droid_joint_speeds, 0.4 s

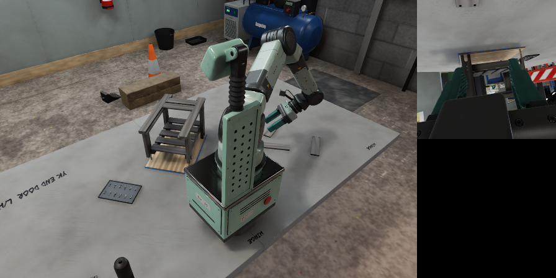R joints 61 62 -26 94 52 85 8, 187 -392 892, 42 64 -64, -83 56 2, 60. Camera -491 473 1644, 63 -48 -61, -62 -79 -2

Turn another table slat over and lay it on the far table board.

[0.34, 0.30, 0.09, -0.17, 0.32, 0.02, 0.03, 0.36]
